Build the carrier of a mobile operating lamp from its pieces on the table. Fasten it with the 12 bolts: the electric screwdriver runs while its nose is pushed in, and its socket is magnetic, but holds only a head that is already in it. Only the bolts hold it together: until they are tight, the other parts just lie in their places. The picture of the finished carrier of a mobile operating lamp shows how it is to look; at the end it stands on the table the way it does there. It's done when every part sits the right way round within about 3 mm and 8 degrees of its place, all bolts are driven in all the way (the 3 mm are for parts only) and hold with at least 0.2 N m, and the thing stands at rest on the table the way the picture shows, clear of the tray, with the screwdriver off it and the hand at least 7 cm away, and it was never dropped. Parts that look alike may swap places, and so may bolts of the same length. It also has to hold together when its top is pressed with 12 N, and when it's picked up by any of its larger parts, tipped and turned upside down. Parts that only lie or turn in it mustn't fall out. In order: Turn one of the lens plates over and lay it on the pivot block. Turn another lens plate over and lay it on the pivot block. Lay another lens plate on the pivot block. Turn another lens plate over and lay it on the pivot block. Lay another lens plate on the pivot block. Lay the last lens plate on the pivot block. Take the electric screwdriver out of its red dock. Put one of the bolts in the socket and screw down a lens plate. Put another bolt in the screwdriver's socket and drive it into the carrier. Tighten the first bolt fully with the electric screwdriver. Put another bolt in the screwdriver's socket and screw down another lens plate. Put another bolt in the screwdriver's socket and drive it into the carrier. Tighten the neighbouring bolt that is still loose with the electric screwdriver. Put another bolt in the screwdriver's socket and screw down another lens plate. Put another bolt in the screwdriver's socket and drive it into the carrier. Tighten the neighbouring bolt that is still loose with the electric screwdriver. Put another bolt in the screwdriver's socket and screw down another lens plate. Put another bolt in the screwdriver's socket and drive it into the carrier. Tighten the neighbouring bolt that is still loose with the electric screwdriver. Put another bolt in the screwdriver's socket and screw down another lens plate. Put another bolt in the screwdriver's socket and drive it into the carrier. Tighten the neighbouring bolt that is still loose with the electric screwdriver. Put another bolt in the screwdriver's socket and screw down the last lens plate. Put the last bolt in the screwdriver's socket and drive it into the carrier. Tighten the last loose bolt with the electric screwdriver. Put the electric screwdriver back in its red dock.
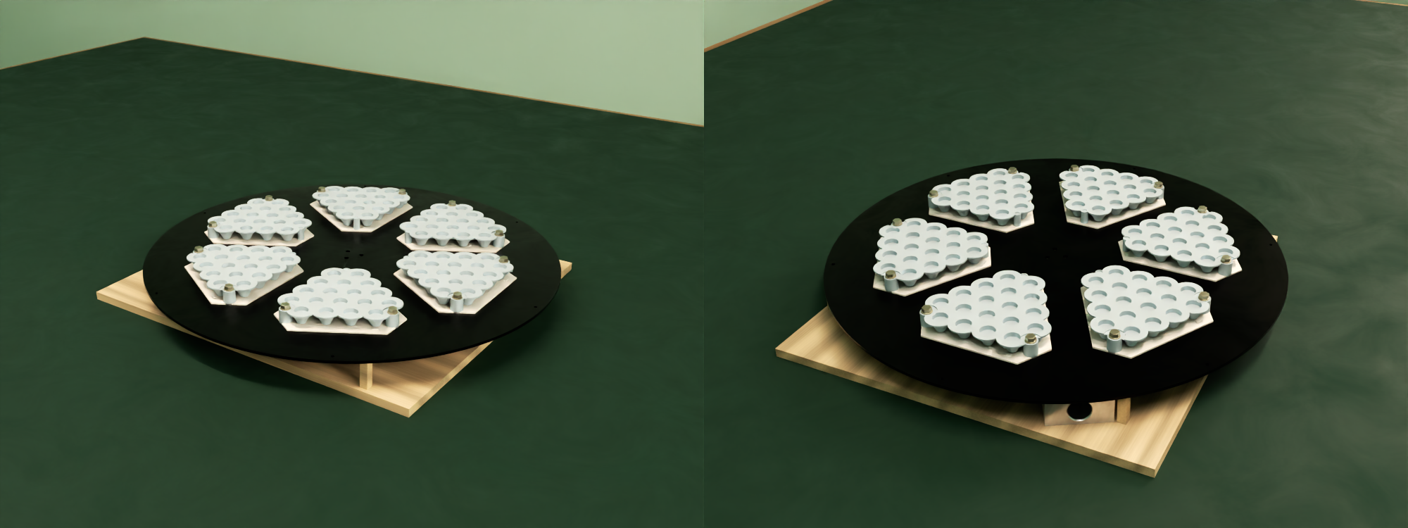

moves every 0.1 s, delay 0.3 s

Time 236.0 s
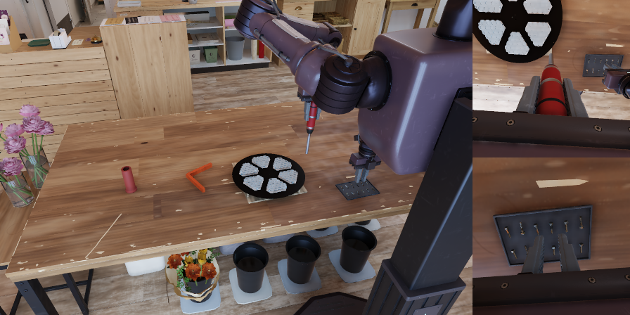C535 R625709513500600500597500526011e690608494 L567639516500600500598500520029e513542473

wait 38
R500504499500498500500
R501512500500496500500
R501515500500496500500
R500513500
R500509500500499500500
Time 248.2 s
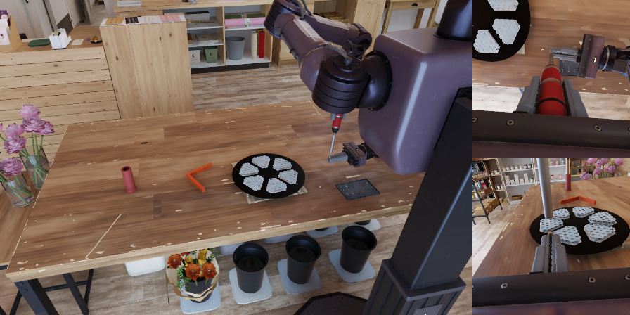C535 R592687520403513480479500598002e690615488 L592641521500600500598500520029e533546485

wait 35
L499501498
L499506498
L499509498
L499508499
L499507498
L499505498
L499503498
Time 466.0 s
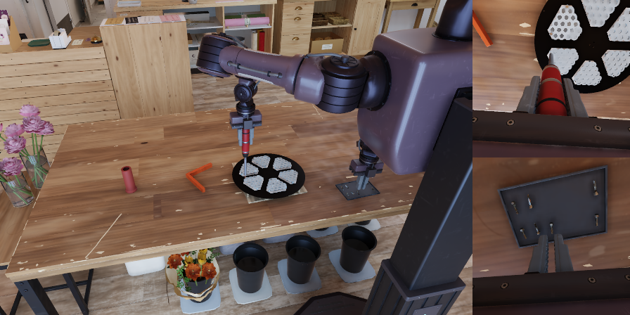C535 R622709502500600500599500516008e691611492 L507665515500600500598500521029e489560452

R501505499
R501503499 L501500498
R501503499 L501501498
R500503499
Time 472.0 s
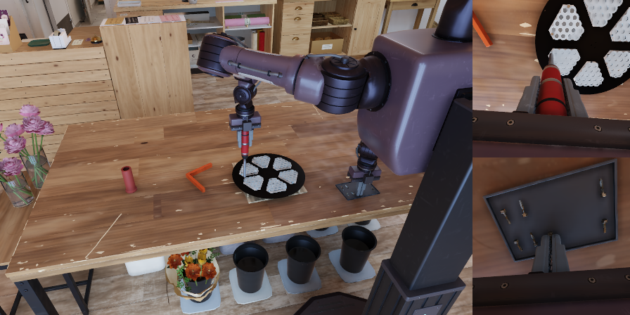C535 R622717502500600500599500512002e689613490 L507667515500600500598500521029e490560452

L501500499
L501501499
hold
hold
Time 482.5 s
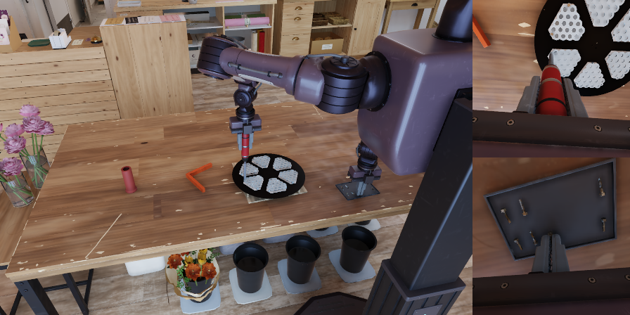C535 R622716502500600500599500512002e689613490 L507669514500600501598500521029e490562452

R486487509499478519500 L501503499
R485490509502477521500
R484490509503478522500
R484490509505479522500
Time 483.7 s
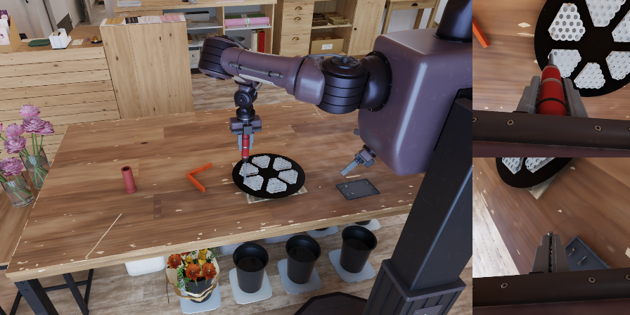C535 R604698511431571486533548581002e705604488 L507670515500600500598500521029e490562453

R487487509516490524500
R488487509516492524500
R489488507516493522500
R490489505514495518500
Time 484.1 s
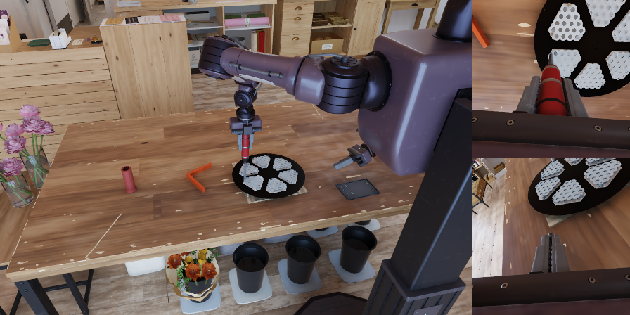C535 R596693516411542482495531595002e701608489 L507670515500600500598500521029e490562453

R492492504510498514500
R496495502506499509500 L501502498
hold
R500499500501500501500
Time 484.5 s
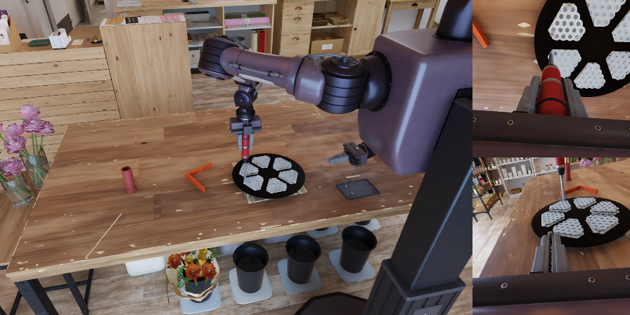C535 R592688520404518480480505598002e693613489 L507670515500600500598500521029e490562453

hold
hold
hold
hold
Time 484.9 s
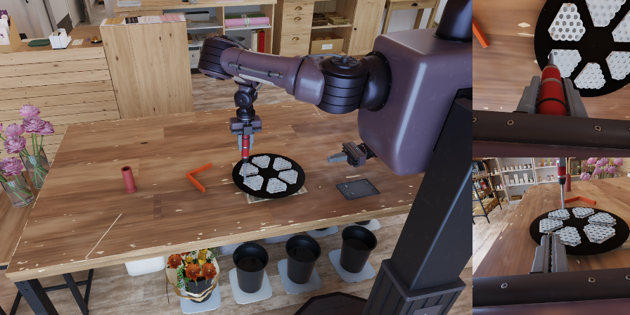C535 R591687520403513480480499598002e690615488 L507670515500600500598500521029e490562453

hold
hold
L500499499500497500500
L500497499500495500500
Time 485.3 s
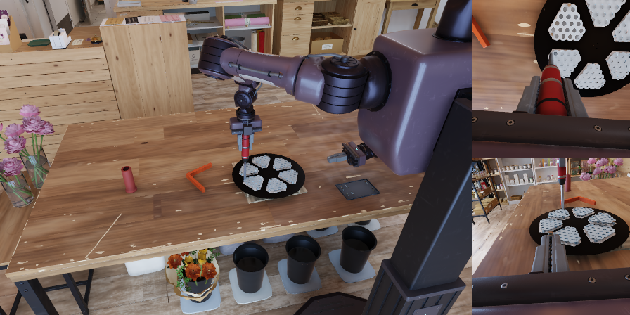C535 R591687520403513480480500598002e690615488 L507670515500600500598500521029e490562453

L500497499
L500496498500499500500
L501495499
L501493499
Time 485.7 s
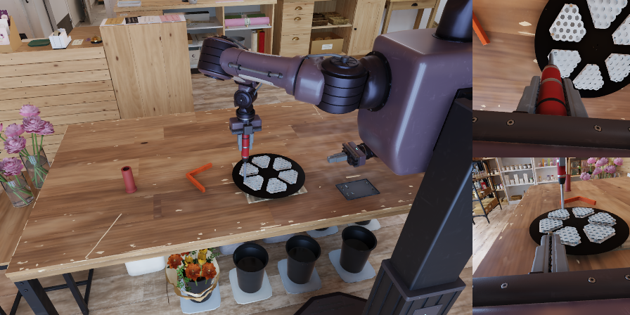C535 R591687520403513480480500598002e690615488 L507670515500600500597500525029e490562452

L502492499
L502494499
hold
hold
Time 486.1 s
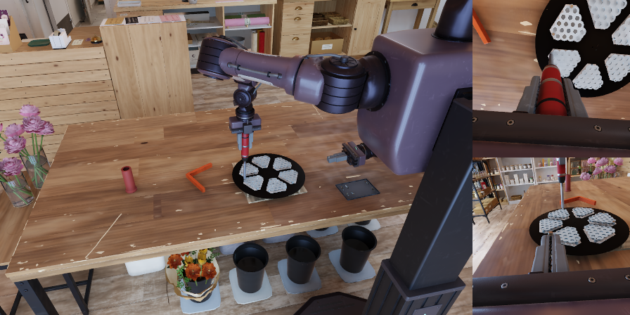C535 R591687520403513480480500598002e691615488 L507668514500600500597500525029e489562452

hold
hold
hold
hold
hold
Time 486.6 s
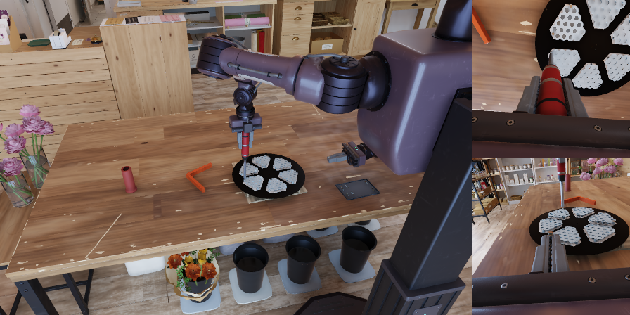C535 R591687520403513480480500598002e691615488 L507668514500600500597500525029e489561452

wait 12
L502496499
L504488499
L510481500
L525480500
L539482500
L545484501499501500500e512493519
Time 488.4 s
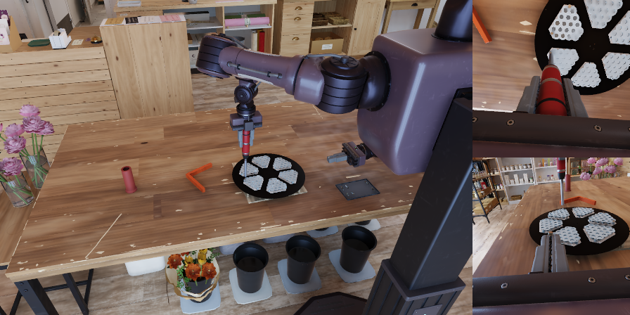C535 R591687520403513480480500598002e691615488 L508665515500600500597500525029e489561451

L546486503
R501499499 L547486502500501500500
L547485501
L545484501500501500500
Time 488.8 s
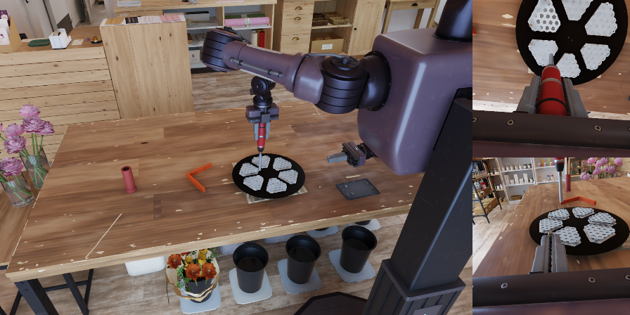C535 R591687520403513480480500598002e690615488 L525658515500600500597500524029e492558455

L544483502e521492523
L545484503500501500500
L545485504e529485524
L544487504500501500500
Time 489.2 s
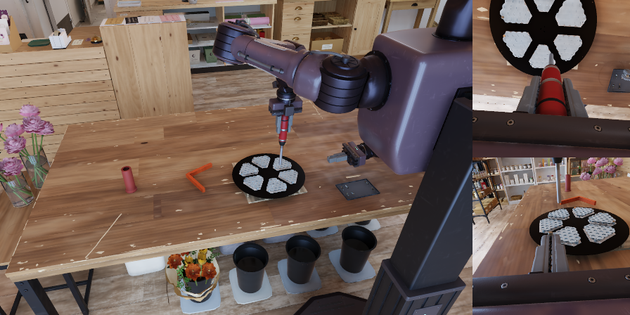C535 R591687520403513480480500598002e690615488 L543652517500600500597500523029e499556464

L544487504e531489520
L546488502500501499500e535485519
L546487501
L543488499
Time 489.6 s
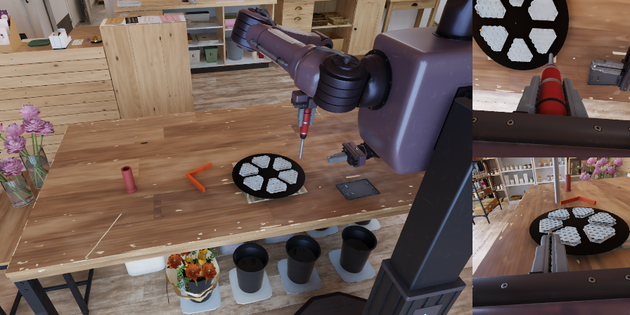C535 R591687520403513480480500598002e690615488 L563646519499600500598501522029e510550474

L538490499501501500500e530496512
L526495499
L515500499
L505501499
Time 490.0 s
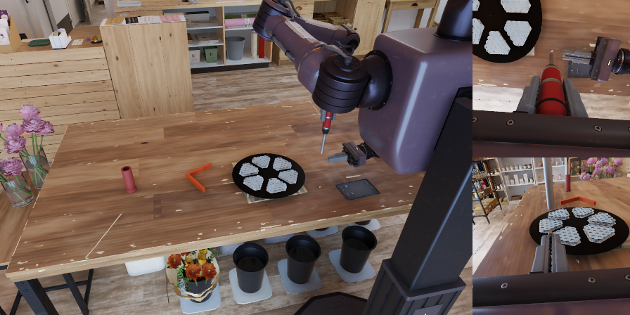C535 R591687520403513480480500598002e690615488 L585641520500600500598500521029e525546482

L500499499
hold
hold
hold
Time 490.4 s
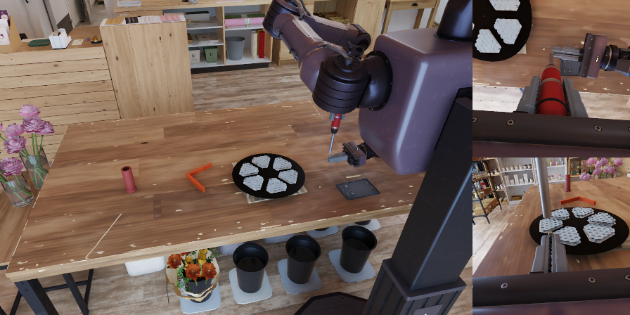C535 R591687520403513480480500598002e691615488 L591641520500600500598500520029e532546484

hold
hold
hold
hold
hold
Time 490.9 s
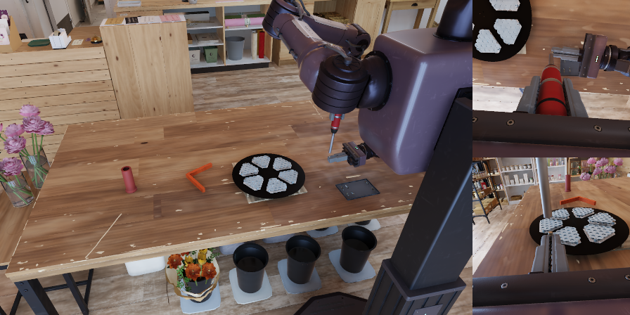C535 R591687520403513480480500598002e690615488 L591641520500600500598500520029e531546484

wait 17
L500501499
L501507499
L501511499
L500509499
L500506499
L499503499
L499501499
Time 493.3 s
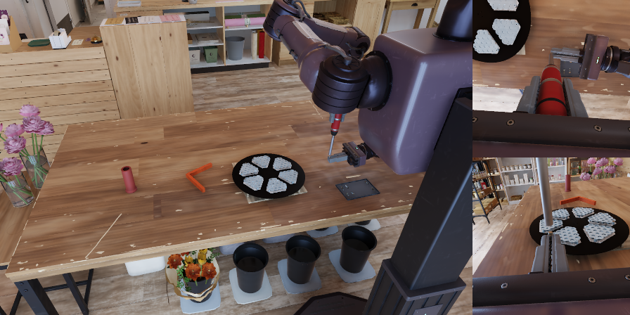C535 R591687520403513480480500598002e690615488 L592644520500600500598500520029e532548485

L499501498
L500503498
L500505498
L500506499
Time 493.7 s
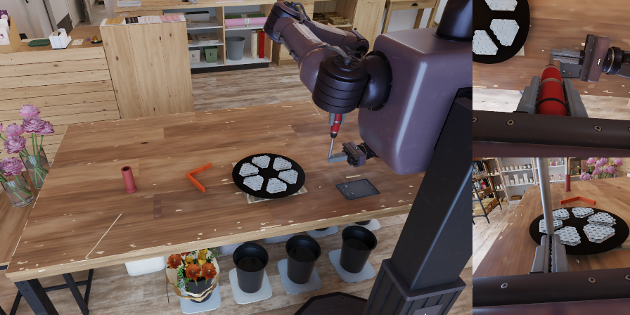C535 R591687520403513480480500598002e691615488 L592646521500600500598500520029e533549485

hold
L499501498
L499498498
R499496499 L499497498
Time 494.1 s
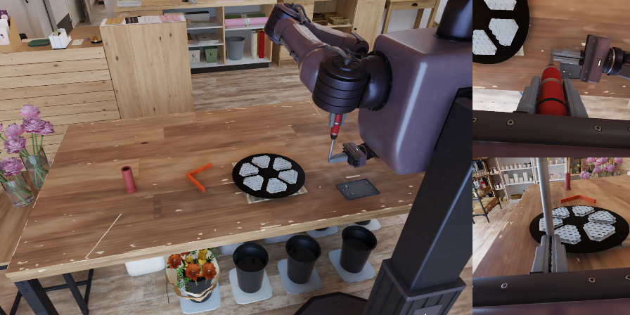C535 R592688520403513480480500598002e690615488 L592648521500600500598500520029e533550486

hold
hold
hold
hold
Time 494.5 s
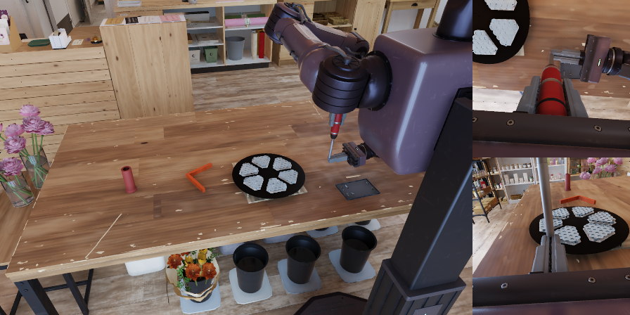C535 R591687520403513480480500598001e691615488 L592647521499600500598500520029e533549486

hold
hold
hold
hold
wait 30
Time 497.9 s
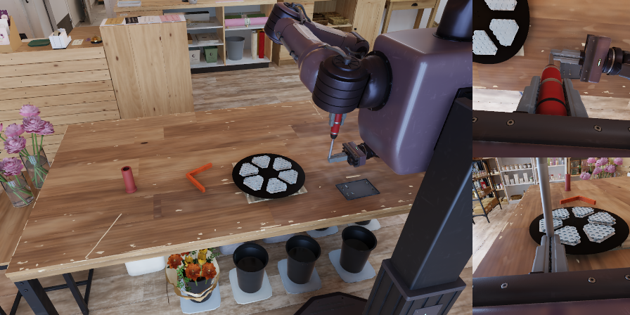C535 R591687520403513480480500598001e690615488 L592647521500600501598500520029e533549486

hold
R499498499500500500514
R499498499500500500508
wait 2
R501499498 L499499498
R511503500498501499500 L491496497
R521506501494501497500 L481493496
R519507499485503491500 L470496493
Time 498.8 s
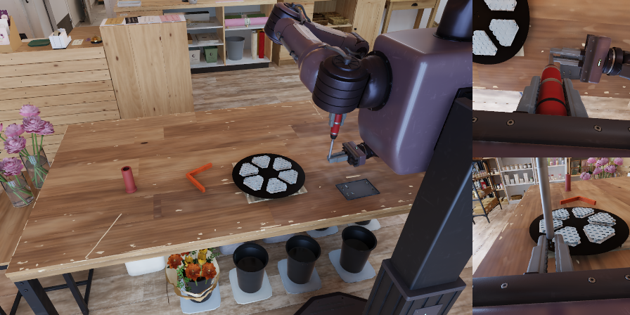C535 R591687520403513480480500598009e691615488 L592648521500600501598500520029e533550486

R508505495475505486500 L463500489
R504505494470507483500 L458504487e469498484
R504505493468509482500 L455507486499500500500
R504504493469511482500 L455509487
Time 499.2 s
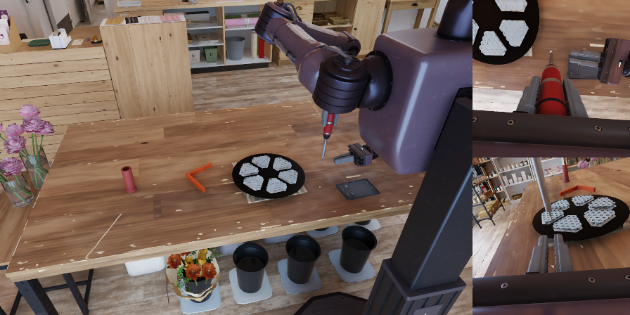C535 R598689521404519481484518597008e694613488 L583647518500600500598500520029e526549483

R504504493470512482500 L456510490
R504505493470514482500 L455510490
R504506494470515482500 L455508489e474501476
R504506495471516483500 L456507487
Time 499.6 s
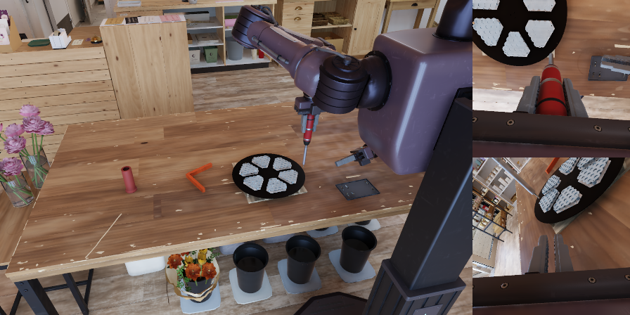C535 R599692519408533481505558581008e699611486 L565650514500600500598500520029e511549474

R504505495472518483500 L457507486
R504505494473519483500 L457507486
R505504494474520483500 L457506486e478512470
R505504494474522483500 L459508488
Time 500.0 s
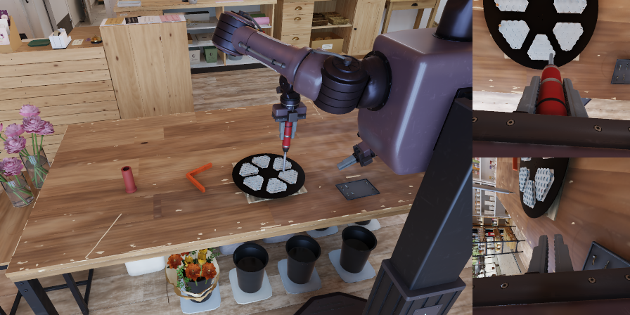C535 R601695516416551483543583536008e702611484 L543655509500600500598500520029e499550463

R505504494475524483500 L464512491
R505504494477525484500 L478514495e493514490
R506504494478525484500 L492515498
R506505494479526484500 L499509499
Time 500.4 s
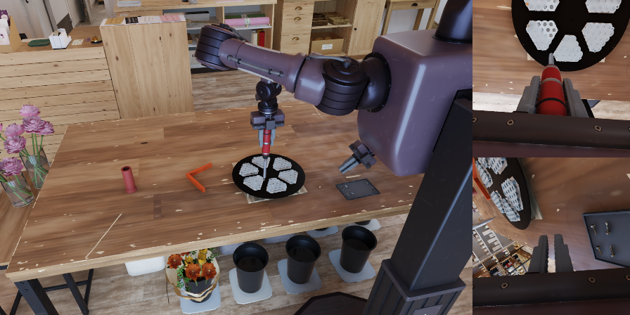C535 R603697514427566485568572484008e704613482 L524659503500600500598500520029e489555450

R506505495480528485500 L501501499
R506504495481529485500
R506504493482529485500
R506504494484531485500
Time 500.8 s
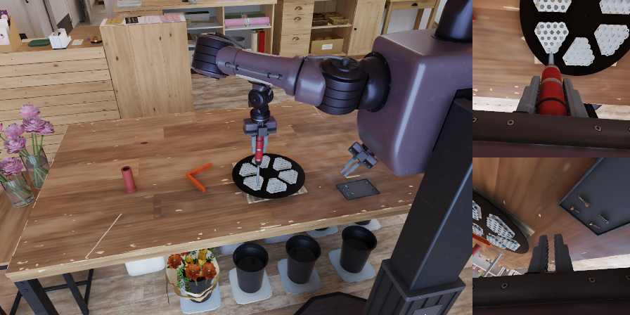C535 R606700512439578488566541437008e704614480 L520665503500600499598500520029e487559447

R505504494485531486500
R506504494486532486500
R507503495488533486500
R506503494489533486500
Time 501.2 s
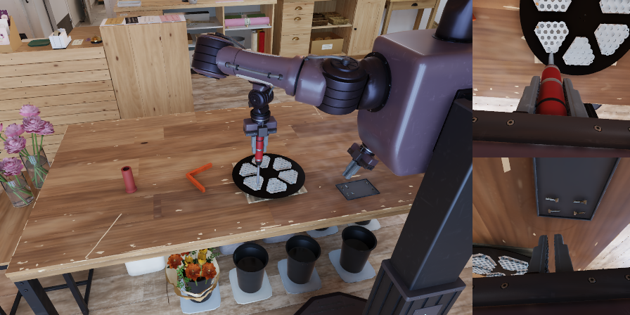C535 R608702510453588491534508406008e702617478 L520665502500600500598500520029e487559447

R506503494490534486500
R507503495492535487500
R507503494494535487500
R507503494496535487500
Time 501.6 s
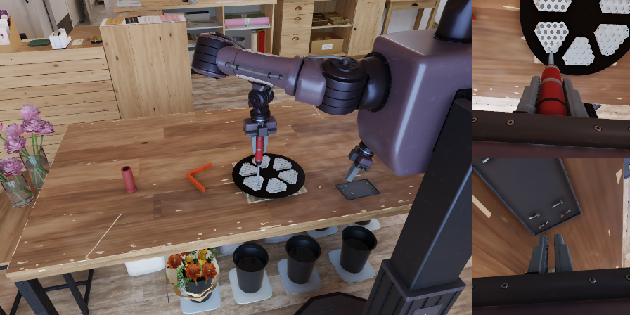C535 R611703508469595494482488402008e697621476 L520665502500600500598500520029e487559447

R506504495497535488500
R506503495498533489500
R506502494499530490500
R505505496500523493500
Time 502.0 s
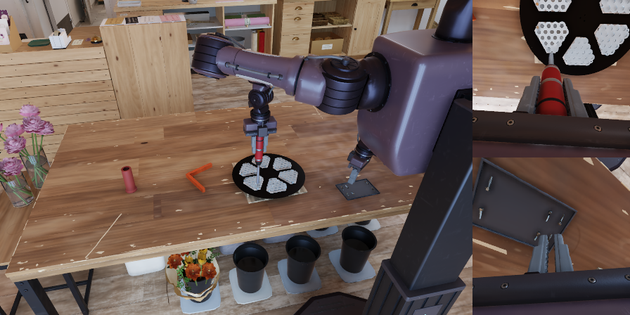C535 R614705505486599498432489427008e691626474 L520665502500600500598500520029e487559447

R503508497501515495500
R502505499501507498500
R502501499500502500500
hold
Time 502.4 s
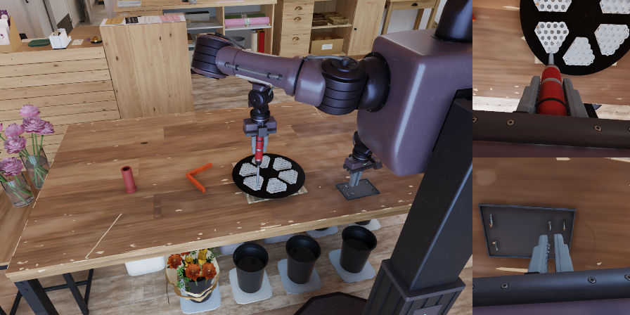C535 R615707504498600500408499460008e684630472 L520665502500600500598500520029e487559447

hold
hold
hold
hold
hold
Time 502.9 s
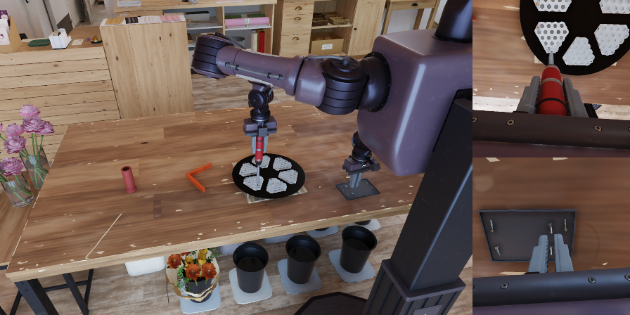C535 R616708504499600500407500464008e684630471 L520665502500600500598500520029e487559447

hold
hold
hold
hold
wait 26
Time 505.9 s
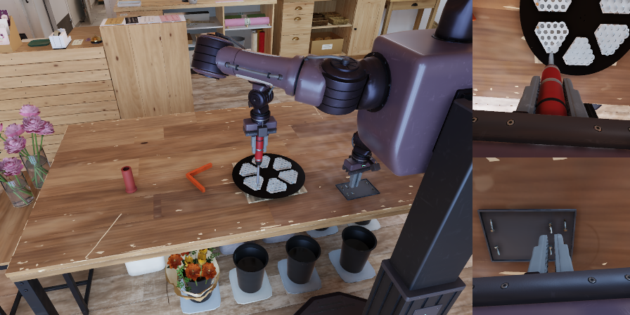C535 R615708504499600500407499464008e684630471 L520665502500600500598500520029e487559447

hold
hold
hold
hold
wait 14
